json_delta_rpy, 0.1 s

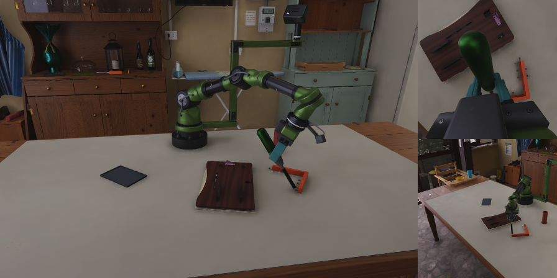R 445 253 118, -23 -33 -91, -81 58 -1, 32. Camera 1257 -93 507, -92 14 -36, 15 99 0

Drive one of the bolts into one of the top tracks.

{"arm": {"grip": 0.24}}
